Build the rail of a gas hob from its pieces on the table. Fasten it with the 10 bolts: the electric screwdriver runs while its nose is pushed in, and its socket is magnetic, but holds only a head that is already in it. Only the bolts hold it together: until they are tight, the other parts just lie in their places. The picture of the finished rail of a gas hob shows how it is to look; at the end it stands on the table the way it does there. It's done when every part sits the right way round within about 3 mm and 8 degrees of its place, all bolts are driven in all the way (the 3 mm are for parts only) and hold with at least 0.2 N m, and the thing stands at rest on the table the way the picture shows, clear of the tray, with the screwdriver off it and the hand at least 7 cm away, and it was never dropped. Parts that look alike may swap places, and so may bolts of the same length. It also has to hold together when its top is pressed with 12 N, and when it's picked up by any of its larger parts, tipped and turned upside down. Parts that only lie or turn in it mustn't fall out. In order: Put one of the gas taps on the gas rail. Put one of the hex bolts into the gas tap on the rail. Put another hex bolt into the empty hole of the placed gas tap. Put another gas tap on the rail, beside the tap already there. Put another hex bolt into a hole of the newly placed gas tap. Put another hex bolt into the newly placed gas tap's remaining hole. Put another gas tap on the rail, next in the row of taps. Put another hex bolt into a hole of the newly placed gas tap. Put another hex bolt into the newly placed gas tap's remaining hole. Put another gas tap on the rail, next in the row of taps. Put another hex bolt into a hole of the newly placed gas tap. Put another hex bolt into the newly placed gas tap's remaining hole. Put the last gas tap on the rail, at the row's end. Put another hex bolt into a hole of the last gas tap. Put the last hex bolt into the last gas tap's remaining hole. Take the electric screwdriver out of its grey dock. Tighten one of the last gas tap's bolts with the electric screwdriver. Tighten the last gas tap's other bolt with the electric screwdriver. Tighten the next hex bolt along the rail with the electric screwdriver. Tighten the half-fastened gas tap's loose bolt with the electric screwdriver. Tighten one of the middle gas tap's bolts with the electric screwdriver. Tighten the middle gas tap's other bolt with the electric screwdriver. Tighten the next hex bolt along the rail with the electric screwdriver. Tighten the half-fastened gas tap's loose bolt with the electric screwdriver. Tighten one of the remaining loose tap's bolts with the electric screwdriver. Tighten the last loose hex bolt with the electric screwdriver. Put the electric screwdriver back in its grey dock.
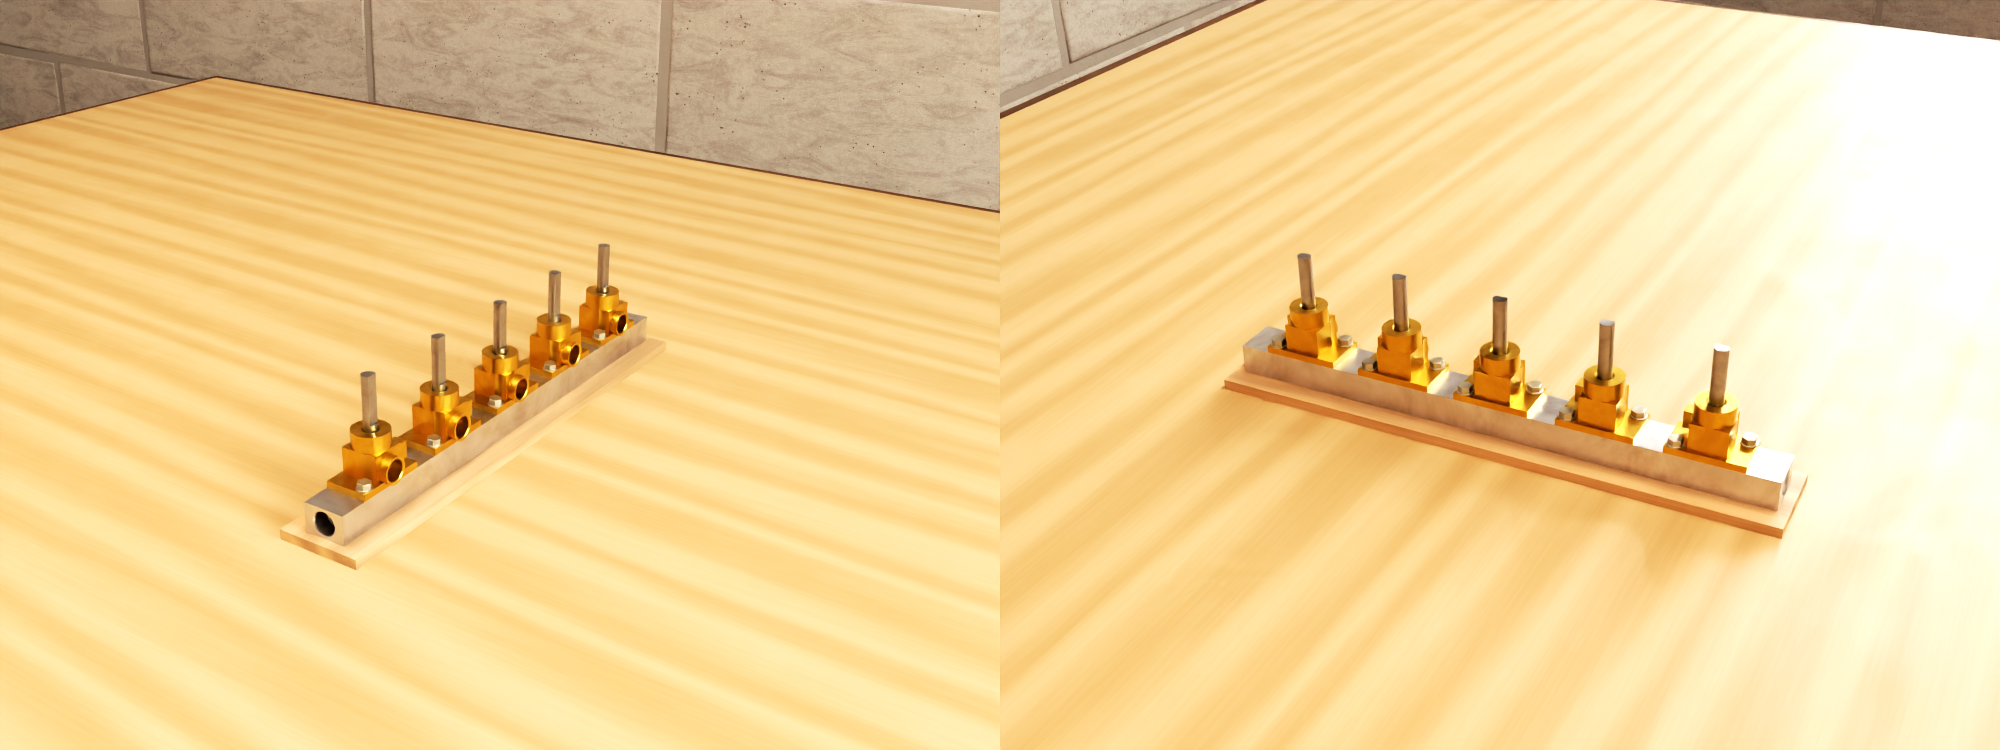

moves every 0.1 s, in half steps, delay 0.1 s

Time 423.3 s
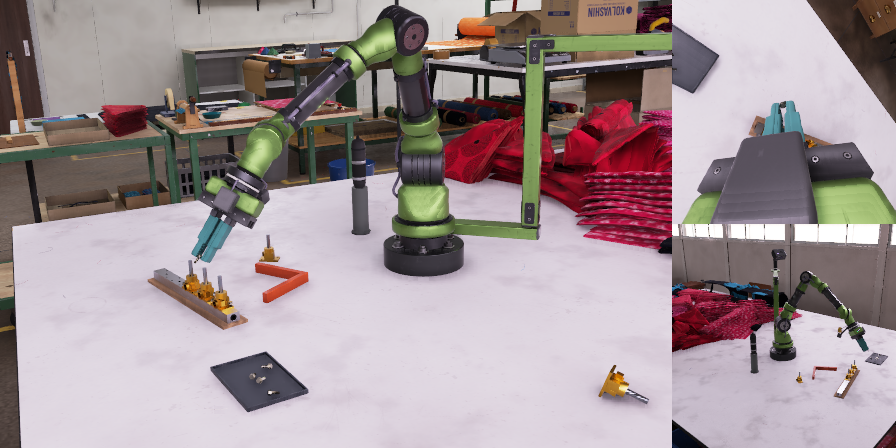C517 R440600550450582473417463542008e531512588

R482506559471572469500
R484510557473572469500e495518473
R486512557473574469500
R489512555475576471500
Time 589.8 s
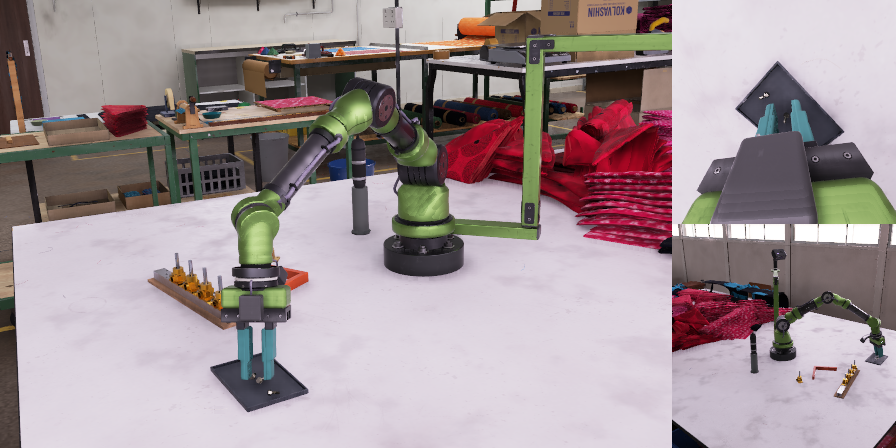C517 R468630495497596473400500509022e514540564

R500510502
hold
R500504500
R500500500500500500478
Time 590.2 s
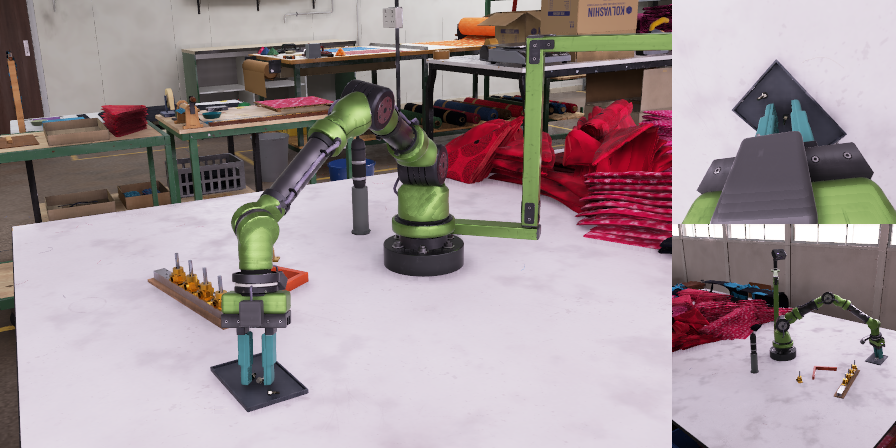C517 R468632495497596473400500509022e513541564

R500500500
hold
hold
hold
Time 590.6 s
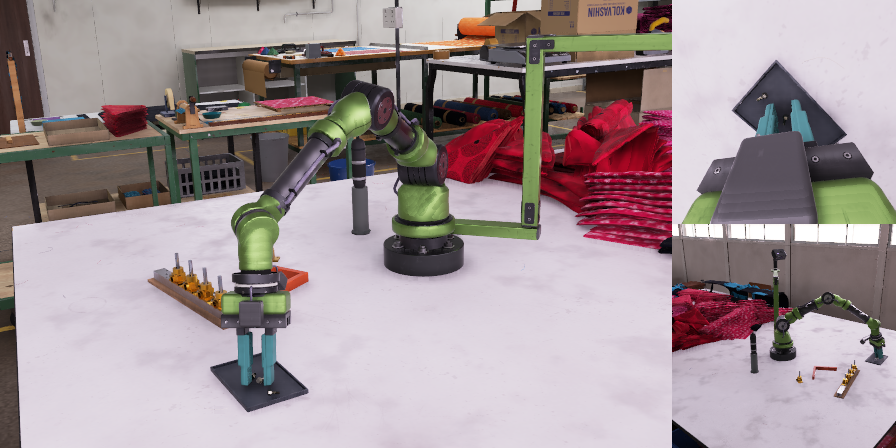C517 R468632495497596473400500509009e513541564

hold
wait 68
R500490500
R500478502
R502468522502488500500
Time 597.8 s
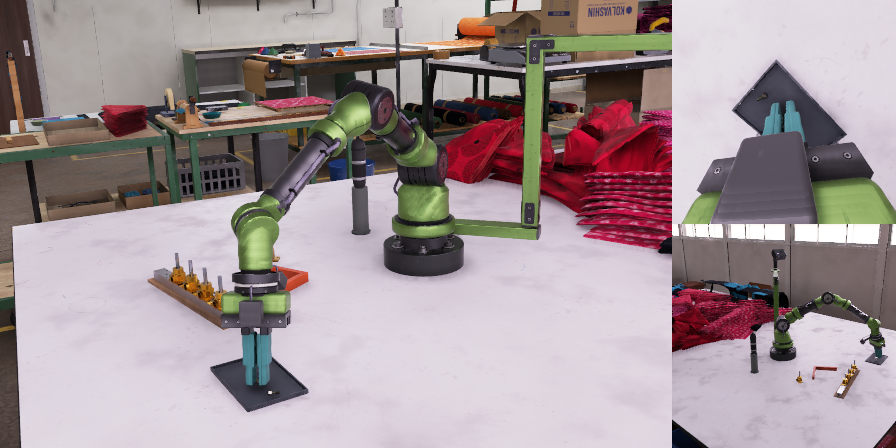C517 R468630495497596473400500509008e514540565

R503466549504474500500
R505474575506460501500
R509486593506450501500e491450549
R516496606506442501500
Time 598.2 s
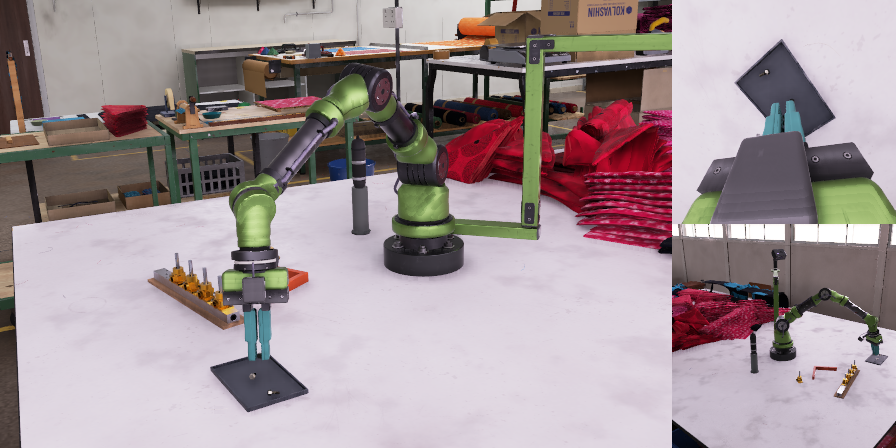C517 R469624507502597475401499487008e512530574

R522500609504440500500
R526504607502440498500
R528508605500440496500
R530510601498440496500
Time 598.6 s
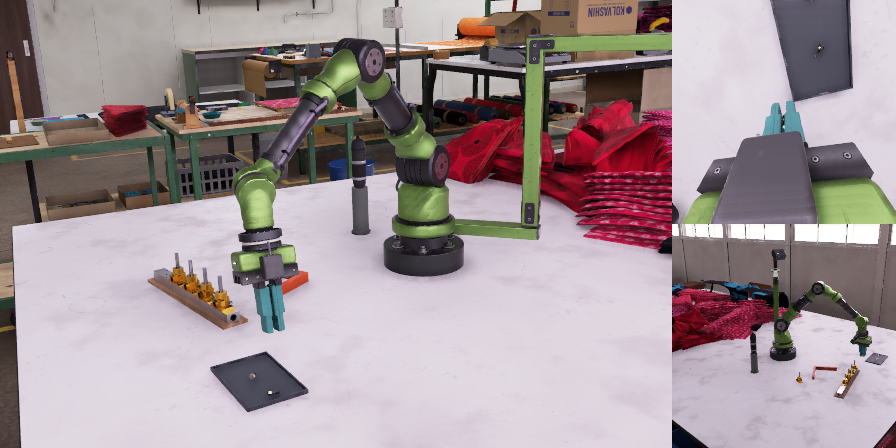C517 R473625530512597480415499447008e510521587

R531512595496444496500
R527512579496454496500
R521512558496464496500
R513518535498478498500
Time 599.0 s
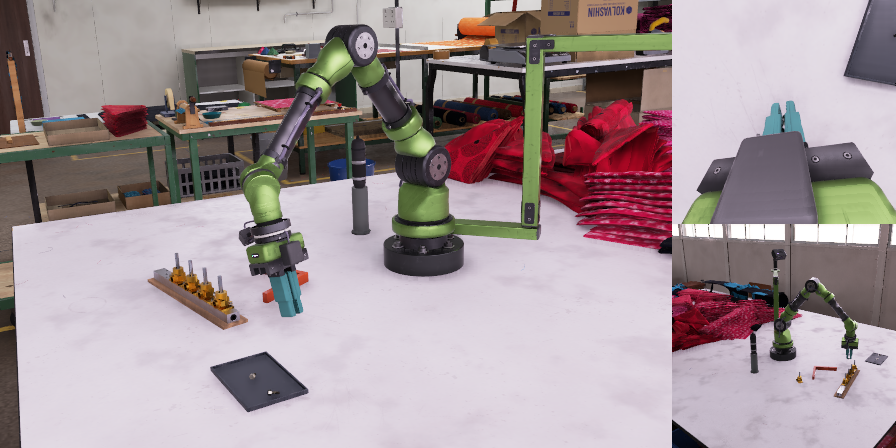C517 R479627548521596484441500419008e507517596

R506524519500490498500
R503524506500496498500
R502520500
R500512500
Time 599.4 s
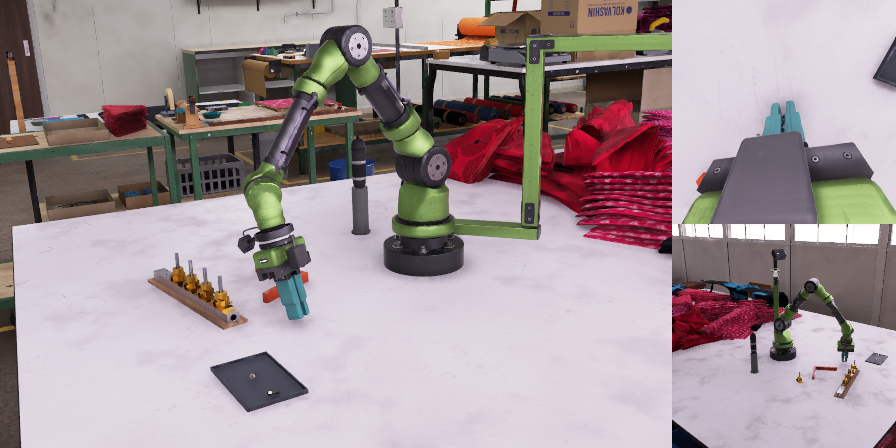C517 R481632552524596485447500415008e505519596

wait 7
R500502500500500500516
hold
hold
hold
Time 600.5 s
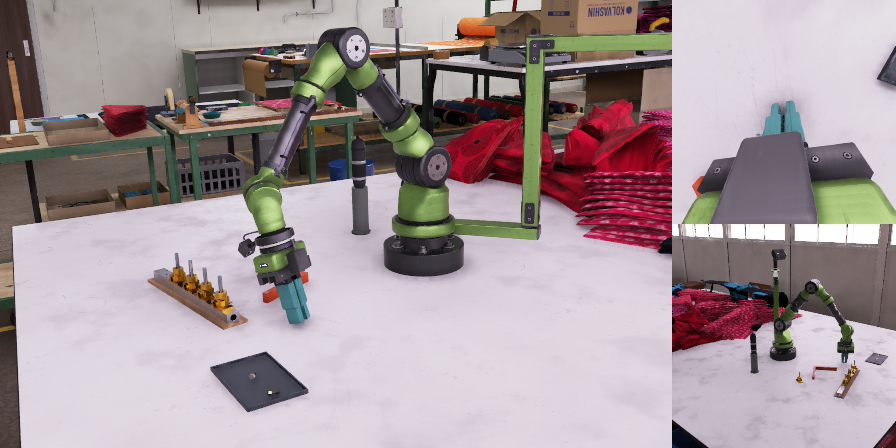C517 R481633552524596485447500415008e505519595

hold
hold
R500498500502502502500
R498498502506504505500
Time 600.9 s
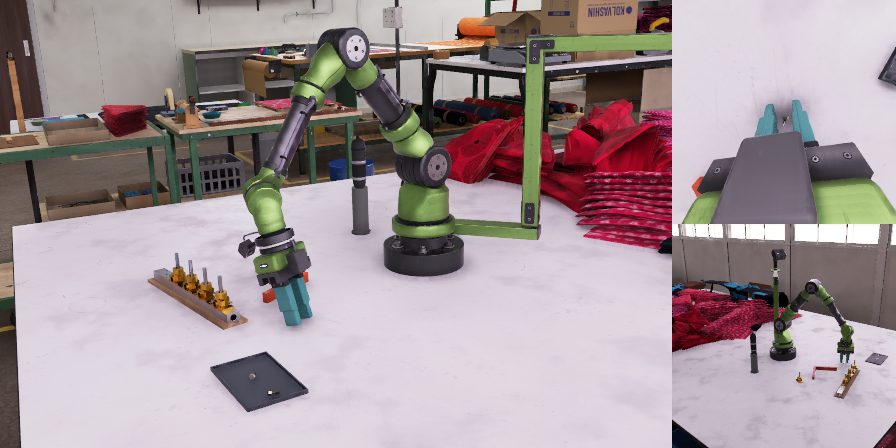C517 R481633552523596486447500415024e505519595

R496500504509510509500
R491502505513518513500
R489502507518524518500
R489500511524530522500
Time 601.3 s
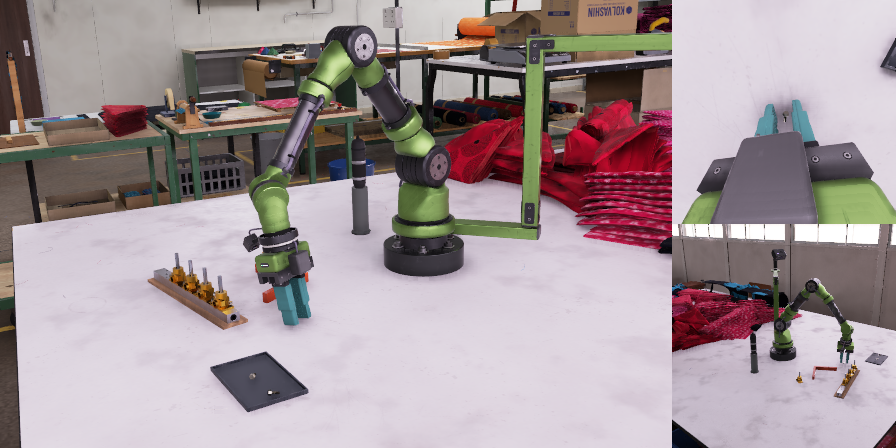C517 R479633553513599493437502422024e510518592

R489500511527534529500
R489498511529530533500
R491498509531522533500
R495496506537512534500e568524436
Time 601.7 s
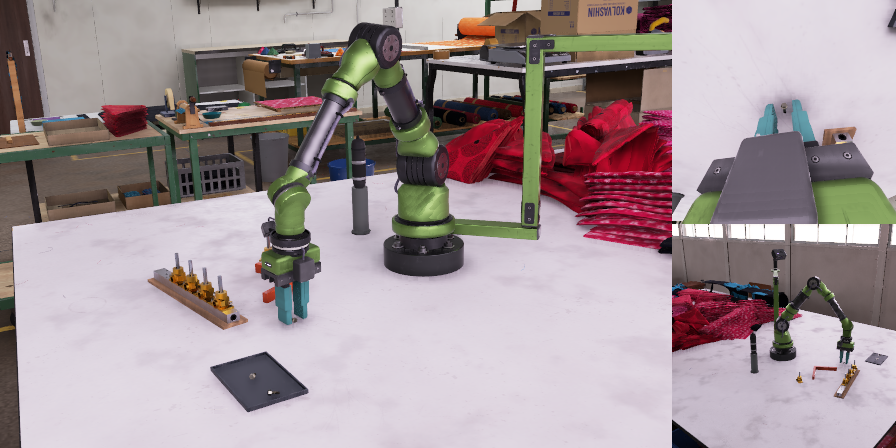C517 R477633555491599513422501438024e522518582

R498494502541504534500
R500492500543500532500
R500494500543500532500
R500494500543500532500
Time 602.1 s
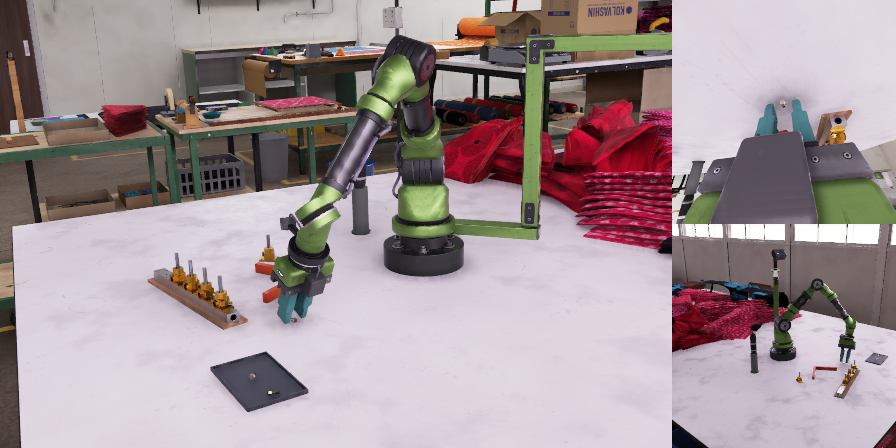C517 R477631555469585542421501439024e535527568

R502494498543498534500
R504496498543498532500
R506496499539500530500
R504496500534500525500
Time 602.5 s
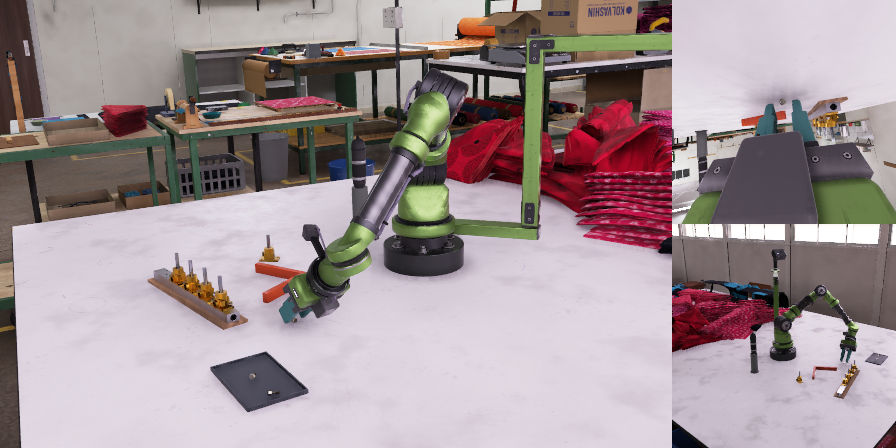C517 R477630555451559564421500439024e546542557

R504498500526500521500
R504498500519500514500
R502498500511500509500
R500500500506500505500
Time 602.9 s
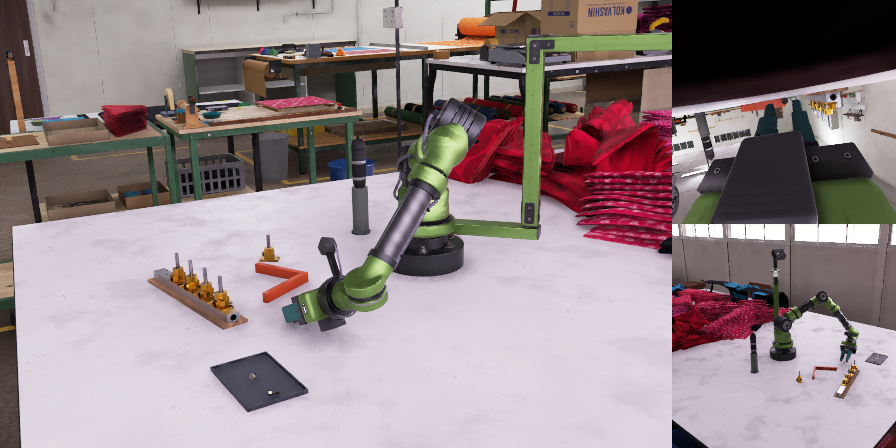C517 R478629555445543571421500439024e550551553

hold
hold
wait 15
R498502500500504500500
R496504500500506500500
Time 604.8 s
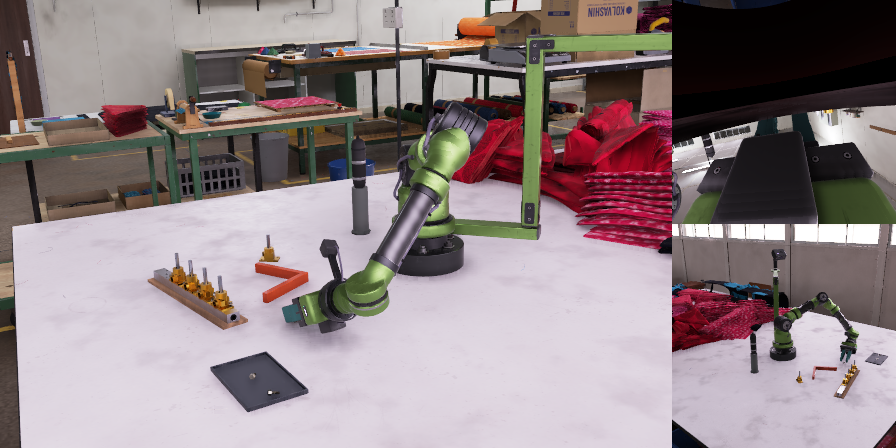C517 R478630555445542572421500439024e550552552

R496506500500506500500
R496504500500506500500
R498502500
hold
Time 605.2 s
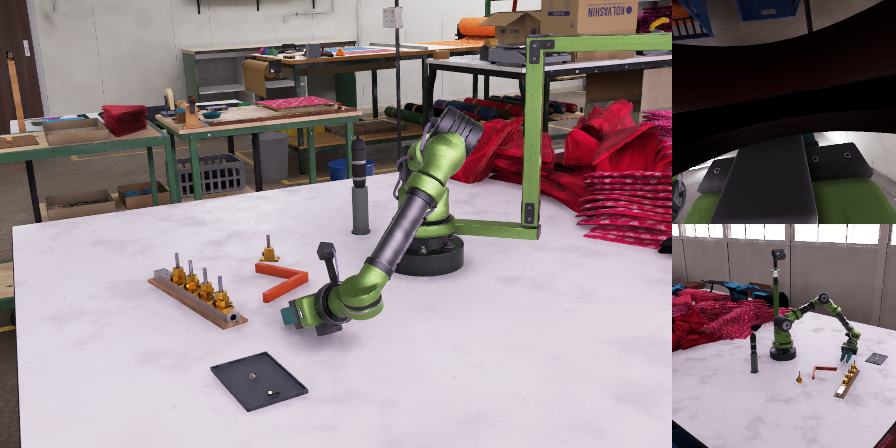C517 R477630555448542574418500443024e548553551

R500500500500500500476
hold
hold
hold
hold
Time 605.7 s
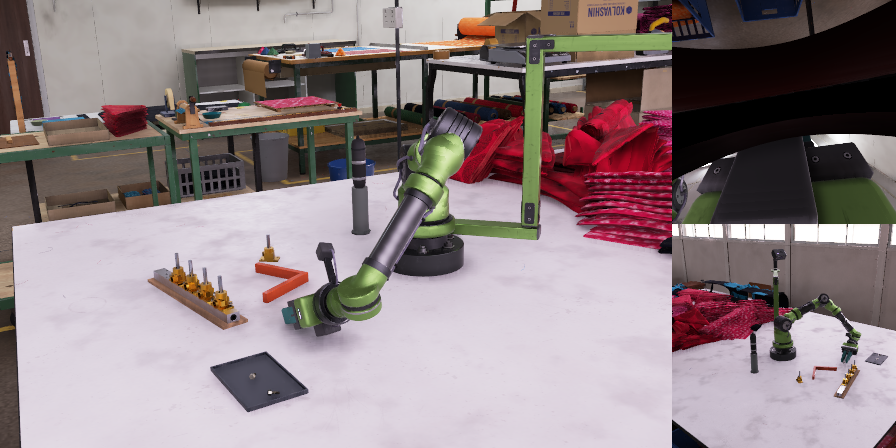C517 R477630555448542575418500443008e548553551

hold
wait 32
R500494500
R500484500
R500466500e511482507
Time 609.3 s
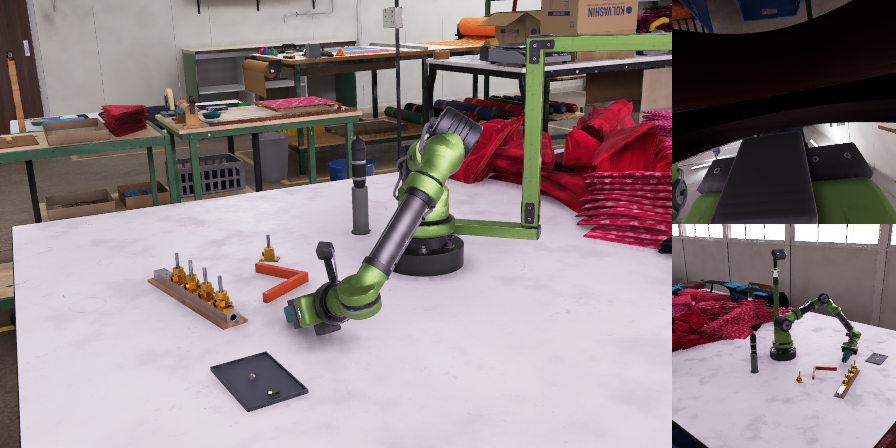C517 R477629555448542574418500443008e548552552

R496446502498502502500
R485432505487508505500
R471424509473520513500
R458426514458532522500
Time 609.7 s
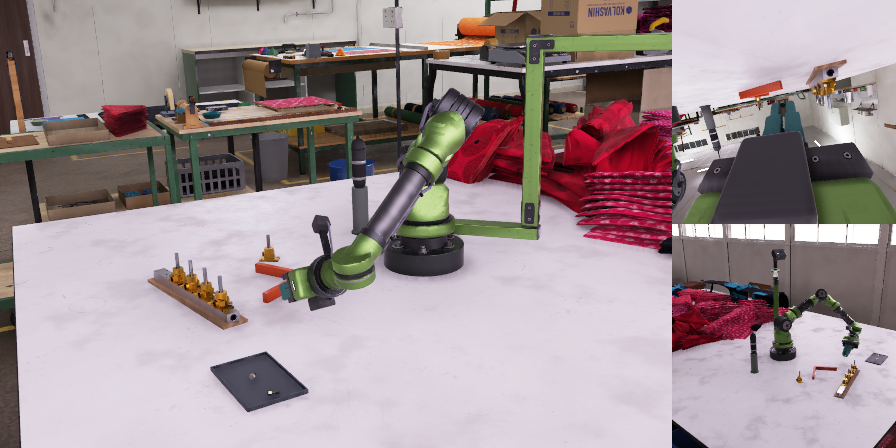C517 R474615556451548573414491449008e548542556

R448440519449540527500
R439456526445546531500
R437466532443550531500
R436472534443554529500
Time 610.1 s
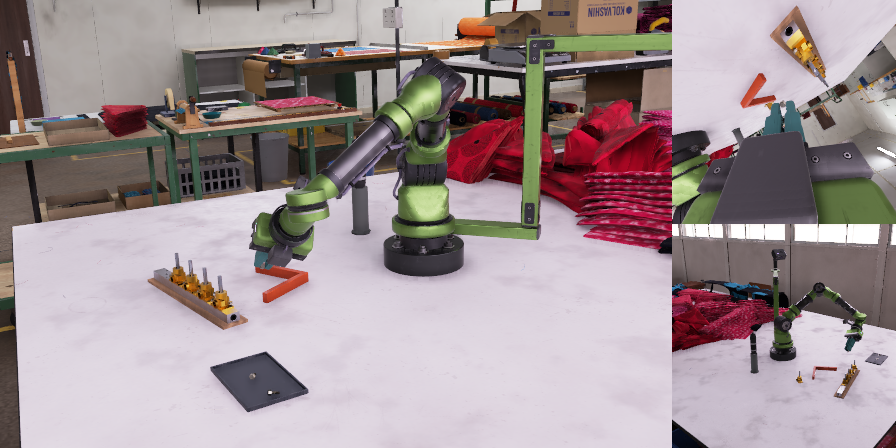C517 R462605561462566565410459490008e540531564

R438480536445556527500
R440486538449558527500
R442490541451560525500e464482523
R442496541452560523500
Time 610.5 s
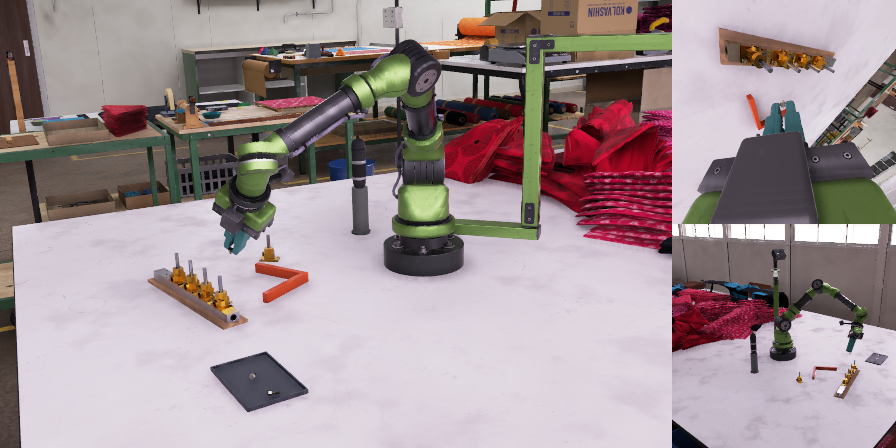C517 R449602570473582550427449545008e531526570

R442500543452562523500
R443506547452564521500
R447512549452564517500
R449516551454566516500
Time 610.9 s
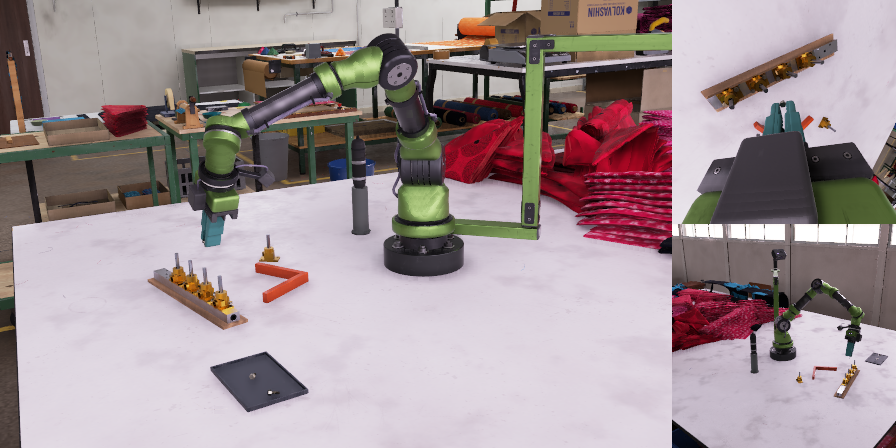C517 R437603579478593529466465587008e522523575

R450518556454566514500
R457526554459562512500e454502524
R466540545465552509500
R475552532475538506500
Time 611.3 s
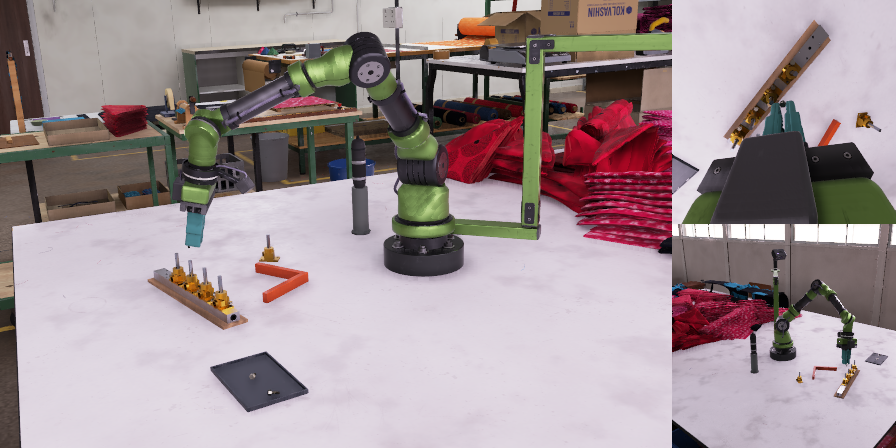C517 R428609590479597510512492599008e512524581

R486558519486520503500
R495554510494508501500
R500542504
R500524500
